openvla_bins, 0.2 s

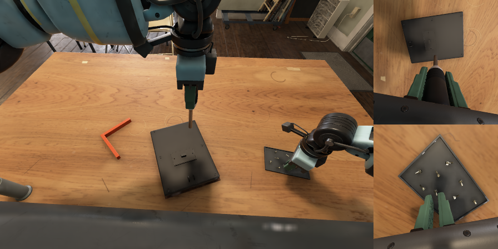R 356 141 549, 0 60 80, 66 -60 45, 10. L 9 -63 376, 0 59 81, 5 -81 59, 31. Base. Head 3 54. Camera 556, 0 -59 -81

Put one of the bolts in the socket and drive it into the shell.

129 128 129 128 128 128 24 128 128 128 128 128 128 2 128 128 128 128 128
